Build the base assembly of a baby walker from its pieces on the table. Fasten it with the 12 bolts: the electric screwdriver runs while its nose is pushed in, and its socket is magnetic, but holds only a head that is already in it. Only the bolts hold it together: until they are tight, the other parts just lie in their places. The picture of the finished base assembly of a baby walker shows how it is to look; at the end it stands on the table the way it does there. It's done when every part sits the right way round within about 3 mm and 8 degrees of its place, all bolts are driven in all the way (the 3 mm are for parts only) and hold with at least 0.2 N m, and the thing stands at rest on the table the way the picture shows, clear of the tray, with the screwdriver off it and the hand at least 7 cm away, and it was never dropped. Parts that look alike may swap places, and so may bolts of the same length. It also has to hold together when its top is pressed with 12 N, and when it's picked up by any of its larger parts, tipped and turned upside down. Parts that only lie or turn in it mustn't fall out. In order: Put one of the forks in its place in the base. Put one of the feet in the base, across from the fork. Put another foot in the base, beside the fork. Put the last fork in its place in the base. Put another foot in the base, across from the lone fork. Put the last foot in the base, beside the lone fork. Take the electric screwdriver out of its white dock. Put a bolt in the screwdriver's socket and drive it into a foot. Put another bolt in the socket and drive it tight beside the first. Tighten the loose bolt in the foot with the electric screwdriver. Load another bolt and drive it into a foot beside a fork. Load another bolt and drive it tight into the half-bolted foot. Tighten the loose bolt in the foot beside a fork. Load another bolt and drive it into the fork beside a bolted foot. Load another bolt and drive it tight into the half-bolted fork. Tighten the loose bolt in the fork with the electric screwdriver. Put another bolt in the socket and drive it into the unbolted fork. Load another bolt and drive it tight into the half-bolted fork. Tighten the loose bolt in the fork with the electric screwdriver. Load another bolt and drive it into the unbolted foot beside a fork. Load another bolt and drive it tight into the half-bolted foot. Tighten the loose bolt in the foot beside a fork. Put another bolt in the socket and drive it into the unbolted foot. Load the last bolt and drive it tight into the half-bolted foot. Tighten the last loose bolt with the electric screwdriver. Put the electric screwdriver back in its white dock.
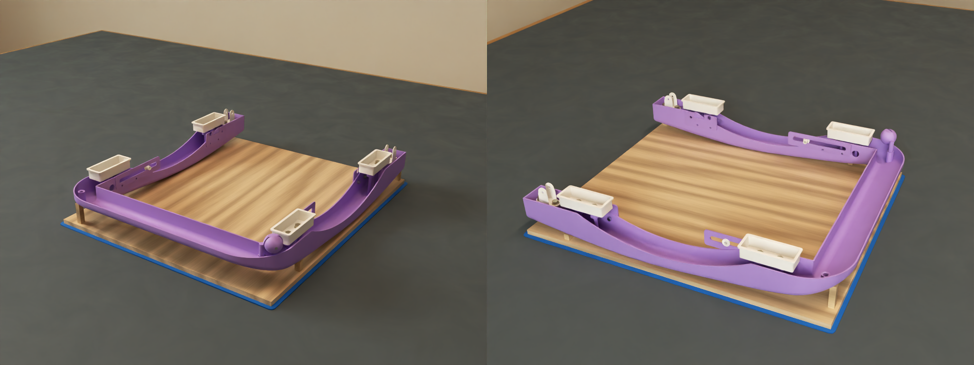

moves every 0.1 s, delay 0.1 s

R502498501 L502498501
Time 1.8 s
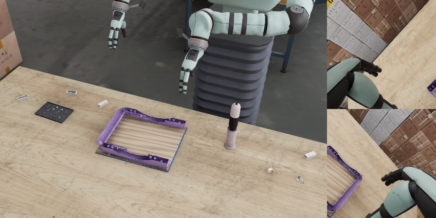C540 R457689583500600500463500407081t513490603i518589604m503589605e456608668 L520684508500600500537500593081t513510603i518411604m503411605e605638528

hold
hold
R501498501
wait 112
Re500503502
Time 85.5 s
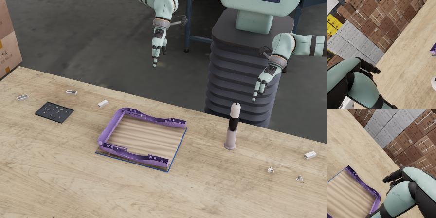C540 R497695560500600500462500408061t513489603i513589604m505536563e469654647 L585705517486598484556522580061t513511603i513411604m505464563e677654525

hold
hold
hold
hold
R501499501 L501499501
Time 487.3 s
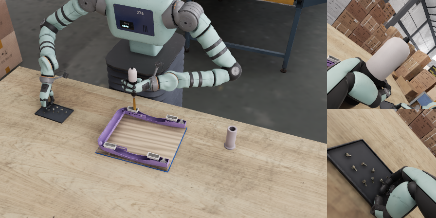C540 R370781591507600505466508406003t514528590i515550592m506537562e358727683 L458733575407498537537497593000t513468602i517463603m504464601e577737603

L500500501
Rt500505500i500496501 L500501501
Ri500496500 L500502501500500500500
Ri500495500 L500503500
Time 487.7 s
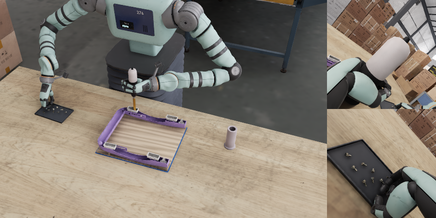C540 R370781591507600505466507406000t514530590i515549592m506537562e358727683 L459734575407498537537497593000t513468602i517463603m504464601e577737603

R501502502t500503500i500495500 L500503500
Rt500503500i500496500 L501503501500500501500
Rt500499500i500501501 L501503502
Rt500501498i500499499m500500499 L500503502i497522485
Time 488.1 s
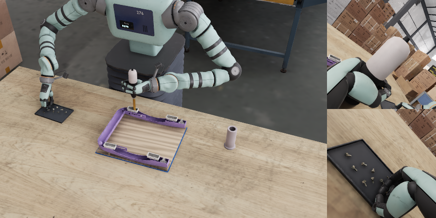C540 R370781591507600505466508406000t514533591i516544591m506537562e358727683 L459735575407498537537497593000t513468602i517463603m504465601e577737603

Rt501502498i501498499m500500497 L500503501501500501500
hold
Rm500500497
Rm500500497
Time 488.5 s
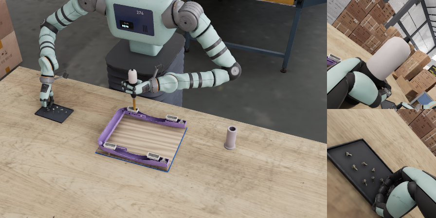C540 R370781591508600505466508406000t515533590i517544591m506537560e358727683 L458735575407498537537497593000t513468602i517463603m504465601e577738603

R501500501
Rm500500497
Ri500498499 Lt506483494
R501499501
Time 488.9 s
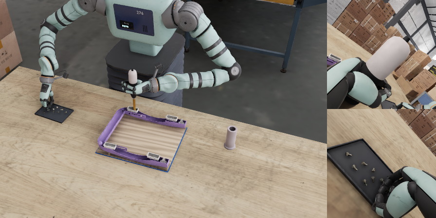C540 R370781591508600506466508406000t515533590i517544591m506537556e358727683 L458736575407498536536497593000t513469602i517463603m504465601e577738603

R501498501
R501497500 L501502500
R501495500
R500494501 Lt506482493
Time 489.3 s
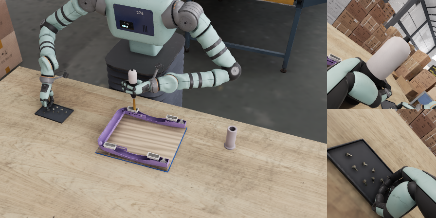C540 R370781591508600506466508406000t515533590i516544591m506537555e358727683 L458736575407498537537497593000t513469602i517463603m504465601e577737603

R500495501 L500501501
R501496500
hold
L501500500
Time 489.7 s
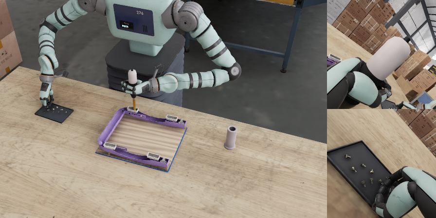C540 R370779591508600506466508406000t515533590i516544591m506537555e357726683 L458736575407498537537497593000t513469602i517463603m504465601e577738603

L501498501500500500500
R500498501 L501497501
hold
L501499501
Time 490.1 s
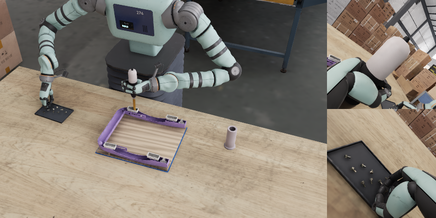C540 R370779591508600506466508406000t515533590i516544591m506537555e357726683 L458735575407499537537497593000t513469602i517463603m504465601e577737603

hold
hold
hold
hold
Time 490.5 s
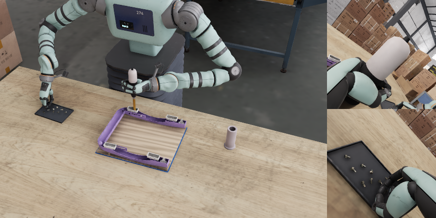C540 R370779591508600506466508406000t515533590i516544591m506537555e357726683 L458735575407499537537497593000t513469602i517463603m504465601e577737603

hold
hold
hold
hold
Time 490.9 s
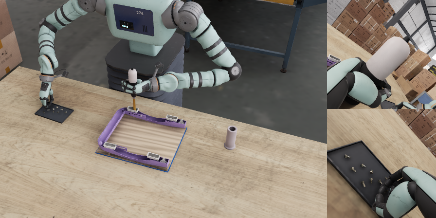C540 R370779591508600506466508406000t515533590i516544591m506537555e357726683 L458735575407499537537497593000t513469602i517463603m504465601e577737603

hold
hold
Ri500497499 Li497521486
hold
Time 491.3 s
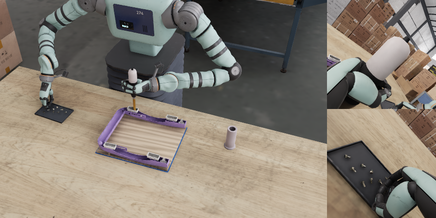C540 R370779591508600506466508406000t515533590i516544591m506537555e357726683 L458735575407499537537497593000t513469602i517463603m504465601e577737603

hold
hold
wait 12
Rt500502500
Ri501497498
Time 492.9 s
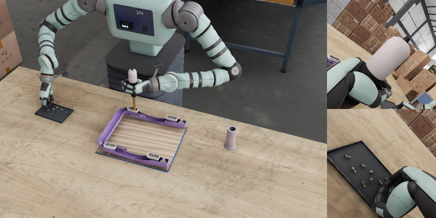C540 R370779591508600506466508406000t515533590i516544591m506537555e357726683 L458735575407499537537497593000t513469602i517463603m504465601e577737603

hold
Rt500503499
hold
hold
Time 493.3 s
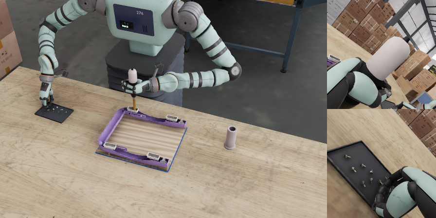C540 R370779591508600506466508406000t515533590i517544591m506537555e357726683 L458735575407499537537497593000t513469602i517463603m504465601e577737603

hold
hold
hold
Lt505483494
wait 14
Rt500505498i501494496
Rt501510495i502490493
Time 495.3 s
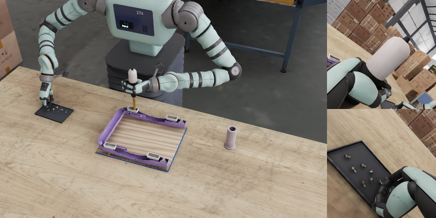C540 R370779591508600506466508406000t515533590i517544591m506537555e357726683 L458735575407499537537497593000t513469602i517463603m504465601e577737603

Rt501511494i501489492m500500499
R500497500t502512493m500501498
hold
R501496501
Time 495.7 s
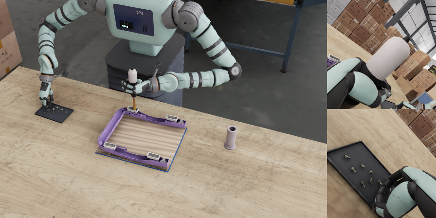C540 R369779591508600506466508406000t515533591i517543591m506538554e357726683 L458735575407499537537497593000t513469602i517463603m504465601e577737603

R501496501m500500499
R501495501
R501495501
R501496501 Lt506483493
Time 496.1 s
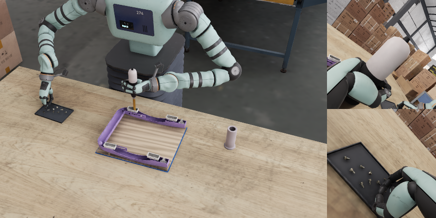C540 R370777591507600506466508406000t515533591i517543591m506538553e357725683 L458735575407499537537497593000t513469602i517463603m504465601e577737603

hold
hold
Lt506483494
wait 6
Ri502489493
hold
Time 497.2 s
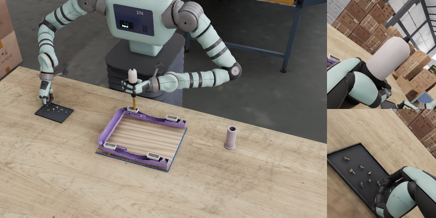C540 R370777592508600506466508406000t515533591i517543591m506538553e357725683 L458735575407499537537497593000t513469602i517463603m504465601e577737603

hold
hold
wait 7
R501498500 L500499501
R503497500500499500500 L500498501
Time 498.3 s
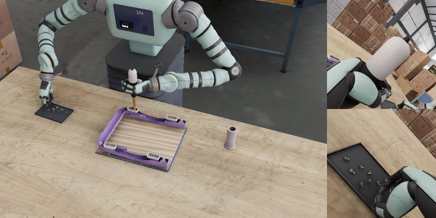C540 R370777591508600506466508406000t515533591i516543591m506538553e357725683 L458735575407499537537497593000t513469602i517463603m504465601e577737603

R506496499499496501500 L501495500500500500500
R510494497499493502500 L501492500
R515493495498489502500 L500488501
R519494495498486502500 L500487502500500499500
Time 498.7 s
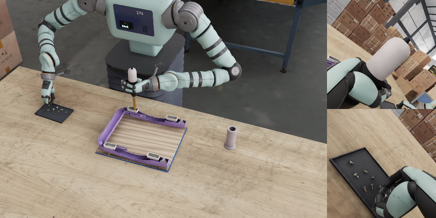C540 R373775590505600505474507404000t515533591i516543591m506538553e356725682 L458733574407498537537497593000t513469602i517463603m504465601e577737603

R520494495498484503500 L498488499502499498500
R521493493497483503500 L494489495503499498500
R522494493497483503500 L489490492505498497500e488504485
R522496494497483503500 L486491488508497495500
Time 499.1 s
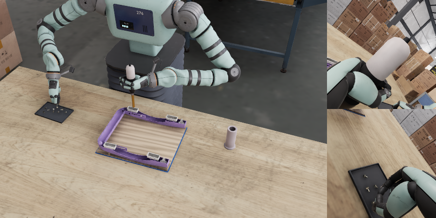C540 R382773587500600502498502400000t515533591i516543591m506538553e355724679 L456728573407499536536493593000t513469602i517463603m504465601e575738600

R522497494497483503500 L483492485510496494500
R521497494497483503500 L481493484511495493500
R522499494497483503500 L481496485511495493500
R522500494497483503500 L481500485511495493500
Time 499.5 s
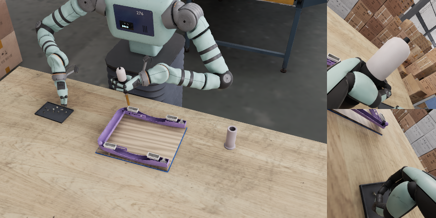C540 R391773584494600497524499403000t515533591i516543591m506538553e355725674 L448726566405502530528475593000t513469602i517463603m504465601e566741593

R522500494497483503500 L481504484511495493500
R521499494498483502500 L481507484511495493500
R521499494498482503500 L481509484511495493500
R522499494497482503500 L481511484511495493500
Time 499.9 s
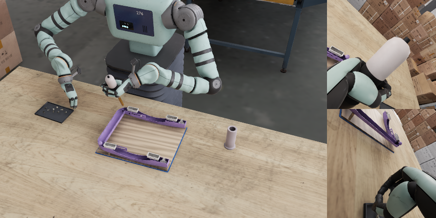C540 R400773580491599491549497413000t515533591i516543591m506538553e355726668 L439729558403506524519457588000t513469602i517463603m504465601e554744586

R523499494497483503500e504504484 L481511484511495493500
R522499494497483503500 L481511483511495493500
R522500494497483503500 L481512483511495493500
R521501494497483503500 L481512483511495493500e474494485
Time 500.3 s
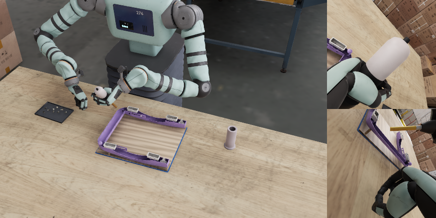C540 R410774577489598484571497429000t515533591i516543591m506538553e356727661 L430736550402511519508441580000t513469602i517463603m504465601e542745581

R521502494498483503500 L481512483511495493500
R522502494498483503500 L481514482511495493500
R522503494497483503500 L481517483510496493500
R522504495497483503500 L482520484510496493500
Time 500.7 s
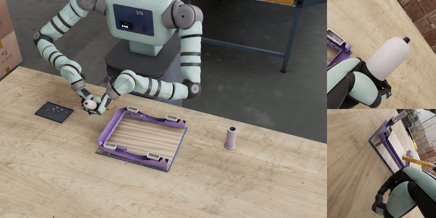C540 R419775574489597478587498450000t515533591i516543591m506538553e358727652 L421743542403517514497427569000t513469602i517463603m504465601e530742576

R521504495497484502500 L482523484510495493500
R518504495498486502500 L482525484510495494500
R514505496498489502500 L484525486510496494500
R511505497499493502500 L487524488509496494500
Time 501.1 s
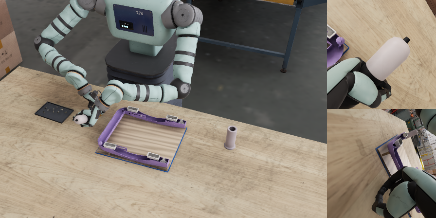C540 R427778571491595472596500471000t515533591i516543591m506538553e361727643 L412754535404523512487418556000t513469602i517463603m504465601e519739573

R507505499499496501500 L491521493507496495500
R503504500 L494517499505497496500
R501503501 L498511504
R501501502 L500506507
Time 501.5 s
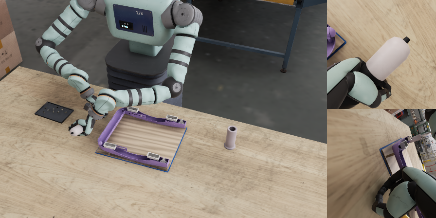C540 R429781570492595470597501477000t515533591i516543591m506538553e363728641 L408764532405528511480414546000t513469602i517463603m504465601e511737573

R501500502 L502503507500499499500
L502501505
L502499503500500499500
R500501501 Le501498496
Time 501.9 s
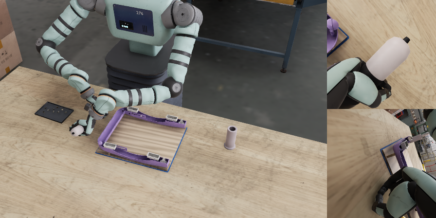C540 R430781570492595470597501477000t515533591i516543591m506538553e363729641 L408766534405528510479414546000t513469602i517463603m504465601e511739575

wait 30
Lt507482493
hold
Rt501512493
hold
L501499502
L502500505
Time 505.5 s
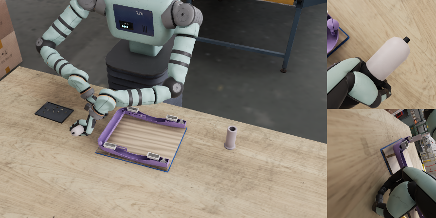C540 R430781570492595470597501476000t515533591i516543591m506538553e363729641 L408766535405529510479414546000t513469602i517463603m504465601e511739574

L503501508
L503501510
L503501509
R500499501 L502501506
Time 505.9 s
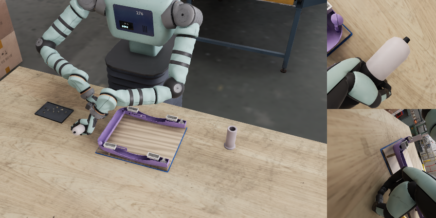C540 R430781570492595470597501476000t515533591i516543591m506538553e363729641 L409767537405529510479414546000t513469602i517463603m504465601e512740576

L502500504
L502499504
L502498504
L502498505
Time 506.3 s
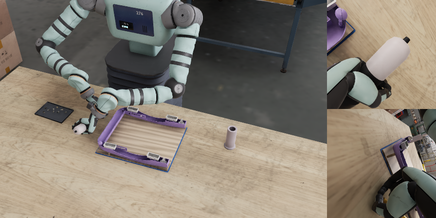C540 R429781570492595470597501476000t515533591i516543591m506538553e363729641 L410768539405529510479414546000t513469602i517463603m504465601e513741577

Ri502490493 L502499506
Rt500509495i502492495 L503499506
Rt499506497i501495497m500500501 L503499506
Rt499504498i501497498m500499503 L502500506
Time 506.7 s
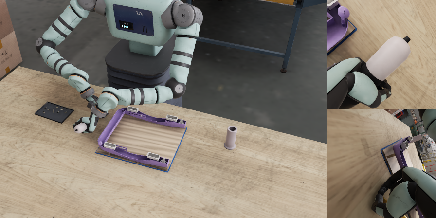C540 R430781571492595470597501476000t515533591i516543591m506538553e363729641 L410768541405529510479414546000t513469602i517463603m504465601e514742577

R501501499i501496497m500499504 L501500505
Rt499505498i501495497 L501500505
R500500500
hold
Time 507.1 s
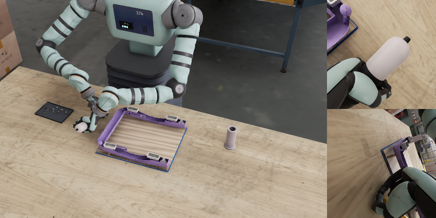C540 R430781571492595470597501476000t516533590i516543591m506537556e363729641 L410768542405529511479414546000t513469602i517463603m504465601e514742578

Rt499504498i500496499
Rt499503498i500497499m500500501
L501499502
L501499501
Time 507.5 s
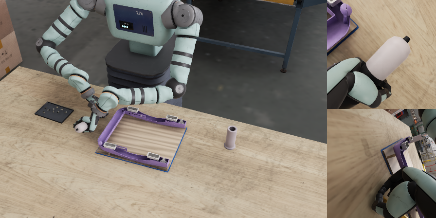C540 R430781571492595470597501476000t516534590i516543591m506537557e363729641 L410768542405529511479414546000t513469602i517463603m504465601e514742578

L500499500
Rm500500501 L500499499
hold
hold
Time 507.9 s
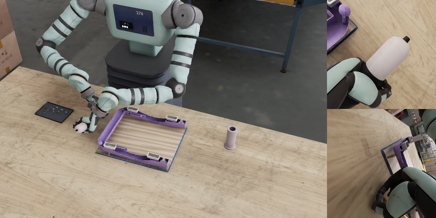C540 R430781571492595470597501476000t516534590i516543591m506537558e363729641 L410768541405529511479414546000t513469602i517463603m504465601e514742578

hold
hold
Rt499503499
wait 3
Rt499502499i500498499 L501498501
Rt500501500i500499500
Rt500499500i500501500
Rt500498500i500502500
